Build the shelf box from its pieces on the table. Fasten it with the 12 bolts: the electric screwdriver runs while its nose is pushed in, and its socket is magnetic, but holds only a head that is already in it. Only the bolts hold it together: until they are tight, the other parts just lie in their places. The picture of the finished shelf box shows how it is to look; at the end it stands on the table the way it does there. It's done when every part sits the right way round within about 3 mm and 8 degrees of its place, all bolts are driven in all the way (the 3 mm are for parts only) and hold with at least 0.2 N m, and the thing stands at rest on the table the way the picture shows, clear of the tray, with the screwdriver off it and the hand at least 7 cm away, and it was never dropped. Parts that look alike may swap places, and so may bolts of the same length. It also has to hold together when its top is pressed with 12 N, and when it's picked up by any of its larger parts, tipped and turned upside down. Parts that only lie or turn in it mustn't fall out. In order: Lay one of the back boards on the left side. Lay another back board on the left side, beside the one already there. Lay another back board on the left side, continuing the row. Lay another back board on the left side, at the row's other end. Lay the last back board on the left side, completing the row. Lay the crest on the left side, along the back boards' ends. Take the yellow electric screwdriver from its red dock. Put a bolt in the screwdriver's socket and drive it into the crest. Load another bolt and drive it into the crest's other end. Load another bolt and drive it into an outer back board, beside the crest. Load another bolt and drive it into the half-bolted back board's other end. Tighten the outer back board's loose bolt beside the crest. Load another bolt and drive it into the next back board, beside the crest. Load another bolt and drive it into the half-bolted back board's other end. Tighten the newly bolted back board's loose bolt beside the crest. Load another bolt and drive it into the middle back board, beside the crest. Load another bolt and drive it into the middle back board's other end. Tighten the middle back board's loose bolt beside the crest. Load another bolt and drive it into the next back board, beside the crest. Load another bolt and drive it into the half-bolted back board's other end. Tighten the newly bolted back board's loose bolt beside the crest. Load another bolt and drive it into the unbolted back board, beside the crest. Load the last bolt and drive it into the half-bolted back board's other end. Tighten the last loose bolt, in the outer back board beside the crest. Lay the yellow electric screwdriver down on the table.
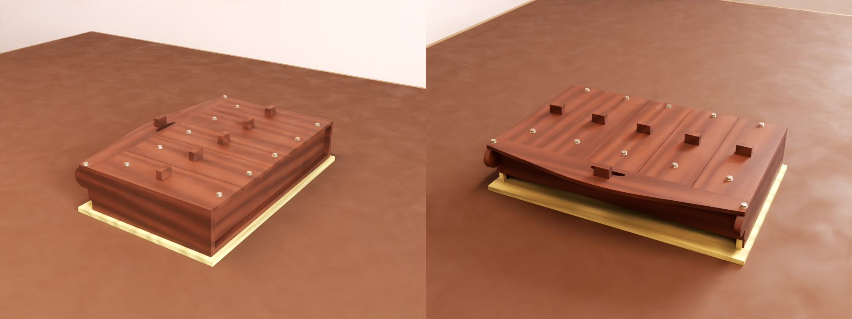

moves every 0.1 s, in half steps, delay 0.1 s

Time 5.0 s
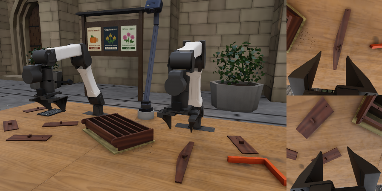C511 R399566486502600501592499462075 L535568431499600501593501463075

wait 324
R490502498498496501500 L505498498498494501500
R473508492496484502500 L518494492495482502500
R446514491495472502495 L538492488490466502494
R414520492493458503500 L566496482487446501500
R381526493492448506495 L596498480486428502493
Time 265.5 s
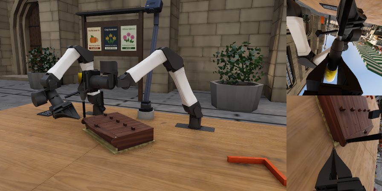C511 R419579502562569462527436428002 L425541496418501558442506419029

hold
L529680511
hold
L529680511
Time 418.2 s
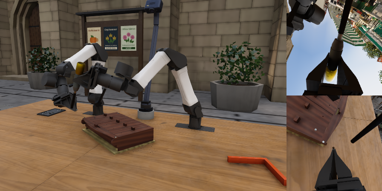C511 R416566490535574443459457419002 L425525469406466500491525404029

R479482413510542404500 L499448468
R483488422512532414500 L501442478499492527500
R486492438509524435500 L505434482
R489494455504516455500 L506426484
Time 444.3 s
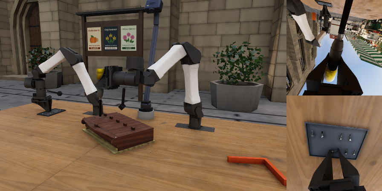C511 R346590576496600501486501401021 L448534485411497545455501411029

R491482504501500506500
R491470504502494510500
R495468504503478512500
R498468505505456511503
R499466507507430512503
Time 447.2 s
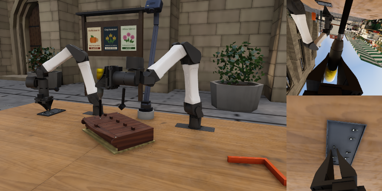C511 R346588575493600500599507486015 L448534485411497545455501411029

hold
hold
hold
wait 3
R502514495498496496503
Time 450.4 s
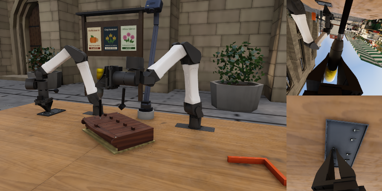C511 R346590574495600500599505487011 L448534485411497545455501411029

hold
hold
hold
hold
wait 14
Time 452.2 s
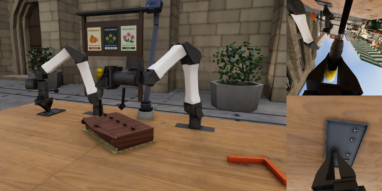C511 R346590574495600500599505487011 L448534485411497545455501411029

hold
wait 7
R493510494500498500497
hold
R491510495500498500497
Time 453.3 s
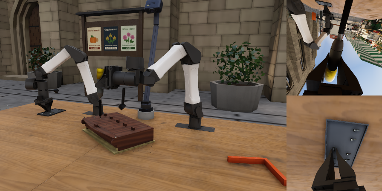C511 R346590574495600500599505487008 L448534485411497545455501411029

hold
R491510495500498500497
hold
hold
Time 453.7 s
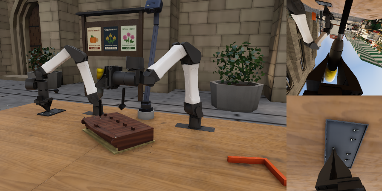C511 R346590574496600501599504487001 L448534485411497545455501411029

R491508495
R489498496500500504500
R485482496498500510507
R486470489496502515500
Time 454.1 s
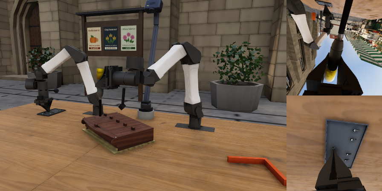C511 R346590574495600501599505487001 L448534485411497545455501411029

R491462475492506517500
R499454452485510520500
R507452422476514519500
R522460390467518514500
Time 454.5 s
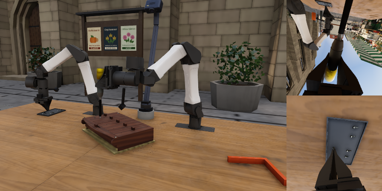C511 R345586572490600498598509485002 L448534485411497545455501411029

R538470363459518505500
R553476348455520498500
R565476340453518492500
R580476343453518488500
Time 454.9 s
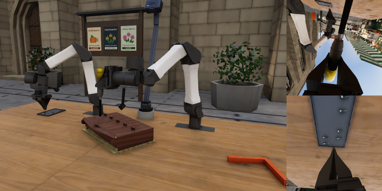C511 R349582555487598484597510480002 L448534485411497545455501411029

R590472347453518483500
R600470354455518478500
R608468359456518474500
R618466365458516468500
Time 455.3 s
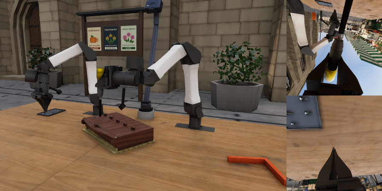C511 R361579534492594467597499475002 L448534485411497545455501411029

R632462372458514464500
R639458380460512459500
R644456391463510455500
R645454403468508453500
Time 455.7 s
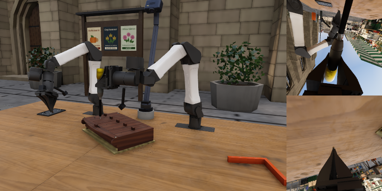C511 R378574517505588452595481475002 L448534485411497545455501411029

R649452417471506449500
R652452429479504446500
R655450436483502442500
R651452436493500435500
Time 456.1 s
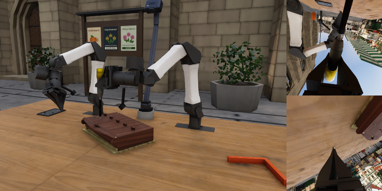C511 R398569506522579443589460479002 L448534485411497545455501411029

R646456429503496431500
R641464423514494426500
R638472417525490423500
R630476419531488427500
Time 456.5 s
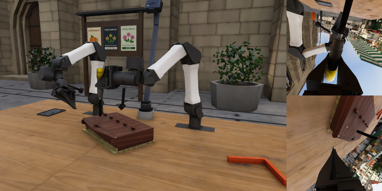C511 R418565497545570445576438483002 L448534485411497545455501411029

R624482430534486437500
R606486449530488450500
R581488465525490463500
R554490479
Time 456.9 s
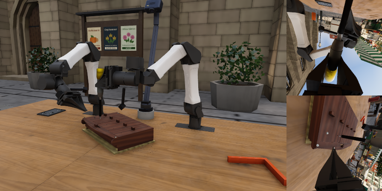C511 R434565487567563460560423479002 L448534485411497545455501411029

R529490487511498484500
R514490492
hold
hold
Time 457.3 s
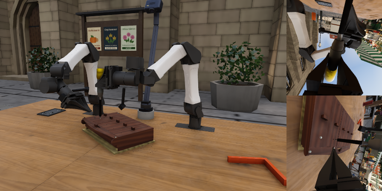C511 R438564486571561464556421476002 L448534485411497545455501411029

hold
hold
hold
hold
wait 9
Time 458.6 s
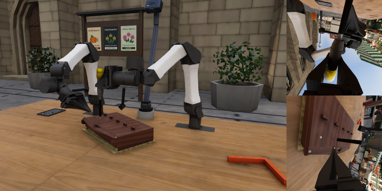C511 R438564485571561464556421476002 L448534485411497545455501411029

hold
hold
hold
hold
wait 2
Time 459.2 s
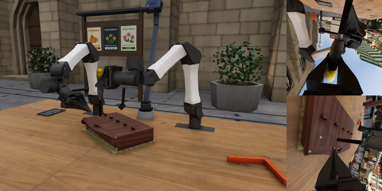C511 R438564485571561464556421476002 L448534485411497545455501411029

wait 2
L499454498
R501494497501500497500 L496470491492498512500
R498496496498500501500 L493486484495496509500
R497496497 L490494482496496506500
L489496481
L489498481
L490494482496496506500
